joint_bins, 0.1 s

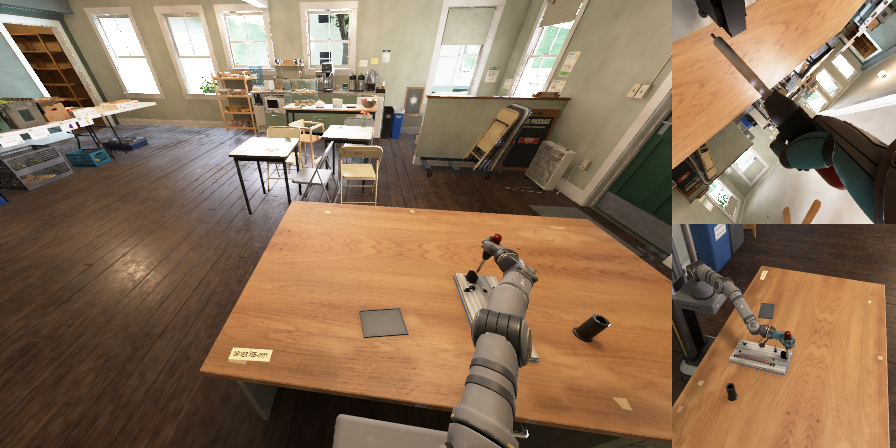R joints 25 77 -27 36 -47 -40 -26, 740 -346 182, 77 -64 -6, 63 77 -9, 0, tips 30 55 85, 17 30 60, 4 29 59. Torso joints 505. Base. Camera 27 169 732, 80 11 -60, 13 -99 0

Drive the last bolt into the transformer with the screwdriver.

128 128 128 127 128 128 128 0 128 128 128 128 128 128 128 128 128 128 128 128 128
